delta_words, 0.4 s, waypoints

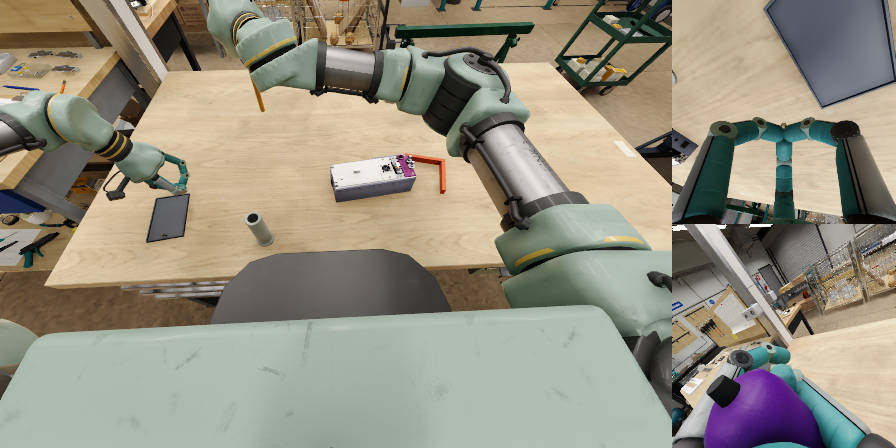R -217 164 553, -55 1 84, 39 89 24, 10, tips 0 -1 138, -14 -8 56, 18 -12 84. L -410 481 383, 28 95 12, -95 29 -12, 0, tips 0 8 131, 7 -4 131, -6 -4 131. Base. Camera 558, 0 87 49, 100 0 0

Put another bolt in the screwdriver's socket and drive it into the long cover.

R right 0 tipaway 0 close 10t500502499i525520463m459514437 L right 55 up 28 away 10 tipnear 6 ccw 29 tipright 21t500498499i497502498m502501498 B500500500
